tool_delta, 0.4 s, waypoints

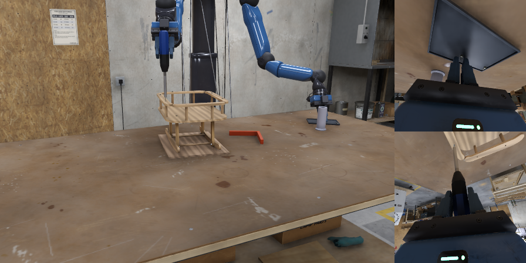R -114 48 1199, 1 79 -62, 100 0 2, 36. L 626 387 1626, 6 91 -42, 99 0 13, 10. Base. Camera 406, 0 26 96, 100 0 0

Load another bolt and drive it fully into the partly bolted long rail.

R501500500500500500464 L500500501 B500500500
